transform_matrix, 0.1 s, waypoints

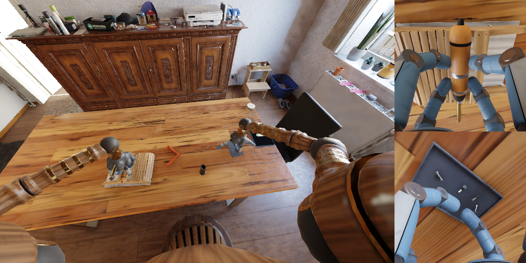R 643 -398 35, 0 0 -100, -100 4 0, 9, tips 0 -15 163, 146 0 158, 0 14 163, -146 0 158. L 525 391 147, 1 14 -99, -64 76 10, 40, tips 0 30 176, 30 -1 177, 2 -30 177, -27 1 177. Base. Camera 111 -10 989, 61 -9 -79, -14 -99 0
right matrix: -0.041 -0.999 0.003 0.643 -0.999 0.041 0.000 -0.398 0.000 -0.003 -1.000 0.035; gripper: 0.009; thumb: 0.000 -0.015 0.163; index: 0.146 0.000 0.158; middle: 0.000 0.014 0.163; ring: -0.146 0.000 0.158
left matrix: -0.764 -0.645 0.012 0.525 -0.637 0.757 0.144 0.391 -0.102 0.102 -0.990 0.147; gripper: 0.040; thumb: 0.000 0.030 0.176; index: 0.030 -0.001 0.177; middle: 0.002 -0.030 0.177; ring: -0.027 0.001 0.177
base: 0.000 0.000 0.000

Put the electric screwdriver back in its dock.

right matrix: -0.041 -0.999 0.003 0.643 -0.999 0.041 0.000 -0.398 0.000 -0.003 -1.000 0.034
left matrix: -0.764 -0.645 0.013 0.526 -0.637 0.757 0.144 0.392 -0.103 0.102 -0.990 0.147; gripper: 0.025; thumb: 0.001 0.019 0.170; index: 0.014 0.012 0.169; middle: -0.012 -0.012 0.168; ring: -0.009 -0.012 0.166
